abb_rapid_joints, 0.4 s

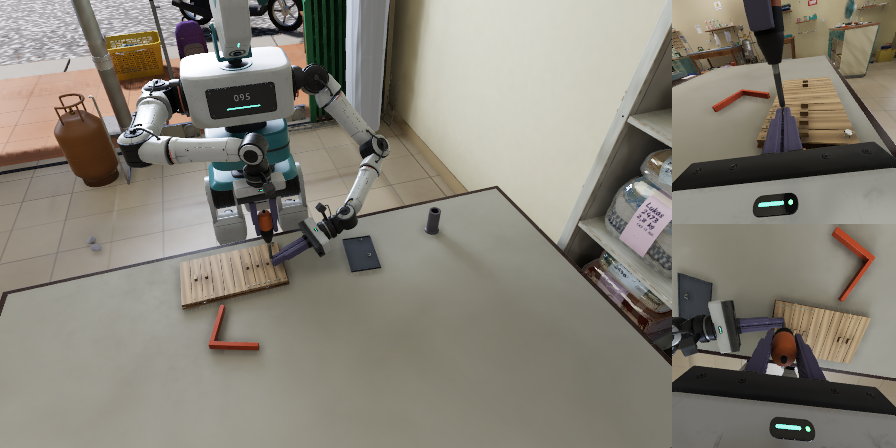R joints 92 11 -87 81 -89 94 -113, 476 -3 954, 0 0 -100, 7 -100 0, 38. L joints 28 38 -55 87 -52 37 -92, 472 8 818, 23 -94 -25, -97 -23 0, 2. Torso joints 358. Base. Camera 1398 -36 1761, -73 18 -66, 26 97 -2
T_ROB_R: MoveAbsJ [92.1,10.5,-87.3,81.1,-88.6,93.7,-113.1], vmax, fine, tool0;
T_ROB_R: g_MoveTo 37.5;
T_ROB_L: MoveAbsJ [27.6,38.1,-54.6,86.7,-52.0,37.1,-91.8], vmax, fine, tool0;
T_ROB_L: g_MoveTo 1.6;
Set_torso [357.7];
Set_base [0.0,0.0,0.0];

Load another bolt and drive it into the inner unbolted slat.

T_ROB_R: MoveAbsJ [92.0,11.1,-87.3,81.6,-88.6,93.3,-97.2], vmax, fine, tool0;
T_ROB_R: g_MoveTo 27.5;
T_ROB_L: MoveAbsJ [27.3,38.0,-54.3,86.7,-51.7,37.1,-92.2], vmax, fine, tool0;
T_ROB_L: g_MoveTo 0.0;
